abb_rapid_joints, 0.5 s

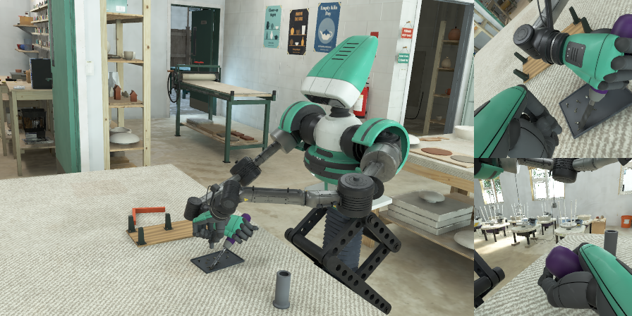R joints 56 10 -53 53 113 -100 -55, 397 30 72, -76 16 -64, -12 92 37, 0, tips 35 62 104, 20 35 72, 5 36 69, -10 32 63, -22 31 60. L joints 81 35 -78 73 104 -62 -52, 578 84 96, 0 1 -100, -15 99 1, 0, tips 21 -44 81, 17 -48 124, 6 -43 74, -10 -40 66, -22 -39 60. Torso joints 229. Base. Camera 1114 1171 686, -47 -84 -25, -88 48 5
T_ROB_R: MoveAbsJ [56.3,9.5,-52.5,52.9,113.3,-100.4,-54.6], vmax, fine, tool0;
T_ROB_R: g_MoveTo 0.0;
T_ROB_R: Set_thumb [35.5,61.8,103.8];
T_ROB_R: Set_index [19.7,35.2,71.5];
T_ROB_R: Set_middle [5.5,36.2,68.5];
T_ROB_R: Set_ring [-9.5,32.2,63.3];
T_ROB_R: Set_little [-21.8,31.2,60.4];
T_ROB_L: MoveAbsJ [81.0,34.5,-78.4,72.6,104.3,-62.0,-51.9], vmax, fine, tool0;
T_ROB_L: g_MoveTo 0.0;
T_ROB_L: Set_thumb [20.6,-44.0,80.7];
T_ROB_L: Set_index [17.2,-47.5,124.4];
T_ROB_L: Set_middle [5.7,-43.5,73.9];
T_ROB_L: Set_ring [-9.6,-39.9,66.0];
T_ROB_L: Set_little [-22.2,-39.2,59.8];
Set_torso [228.6];
Set_base [0.0,0.0,0.0];

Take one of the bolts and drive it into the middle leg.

T_ROB_R: MoveAbsJ [55.7,9.4,-52.6,52.5,110.9,-98.5,-60.3], vmax, fine, tool0;
T_ROB_R: Set_thumb [34.2,64.9,102.2];
T_ROB_R: Set_index [21.6,45.2,54.5];
T_ROB_R: Set_middle [5.8,45.2,55.6];
T_ROB_R: Set_ring [-9.5,44.2,54.3];
T_ROB_R: Set_little [-20.9,39.3,48.4];
T_ROB_L: Set_thumb [20.6,-44.0,80.6];
T_ROB_L: Set_index [16.9,-48.3,125.0];
T_ROB_L: Set_middle [5.7,-43.5,74.0];
T_ROB_L: Set_ring [-9.6,-39.9,66.1];
